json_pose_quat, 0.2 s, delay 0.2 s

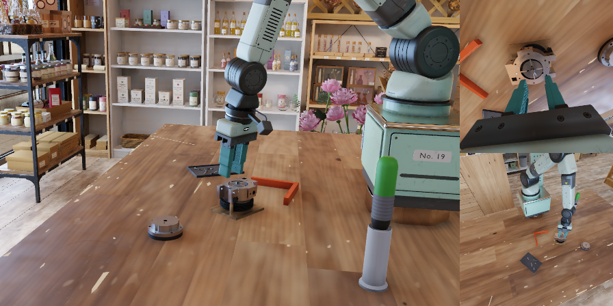R 424 74 98, 12 -8 -99, 56 83 0, 34. Camera 312 1167 430, 10 -96 -26, -99 -11 3
{"arm": {"position": [0.424, 0.074, 0.098], "rotation": [0.067, 0.291, 0.954, -0.020], "gripper": 0.034}}

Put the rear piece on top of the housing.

{"arm": {"position": [0.450, 0.147, 0.117], "rotation": [0.041, 0.291, 0.956, -0.014], "gripper": 0.092}}
